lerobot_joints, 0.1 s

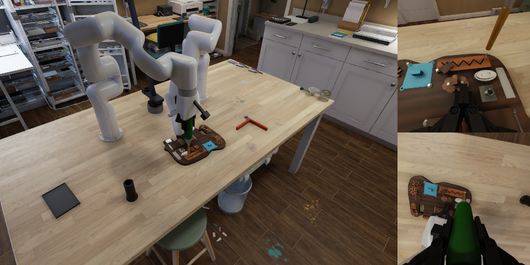R joints 10 0 15 115 0 63 16, 494 -135 238, 2 0 -100, 14 -99 0, 37. L joints 39 24 18 130 -113 41 144, 415 -67 39, 75 -17 -64, -22 -98 0, 0. Camera 1099 -631 826, -57 53 -63, 66 75 2
{"right_j1.pos": 9.7, "right_j2.pos": 0.0, "right_j3.pos": 14.6, "right_j4.pos": 115.4, "right_j5.pos": -0.2, "right_j6.pos": 63.5, "right_j7.pos": 16.3, "right_grip.pos": 41, "left_j1.pos": 39.1, "left_j2.pos": 24.5, "left_j3.pos": 17.8, "left_j4.pos": 130.1, "left_j5.pos": -113.0, "left_j6.pos": 40.6, "left_j7.pos": 143.7, "left_grip.pos": 0}

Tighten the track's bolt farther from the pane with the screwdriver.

{"right_j1.pos": 9.4, "right_j2.pos": -0.3, "right_j3.pos": 14.3, "right_j4.pos": 115.7, "right_j5.pos": -0.1, "right_j6.pos": 63.4, "right_j7.pos": 15.7, "right_grip.pos": 1, "left_j1.pos": 39.0, "left_j2.pos": 26.1, "left_j3.pos": 17.6, "left_j4.pos": 129.5, "left_j5.pos": -114.4, "left_j6.pos": 40.4, "left_j7.pos": 144.8, "left_grip.pos": 0}
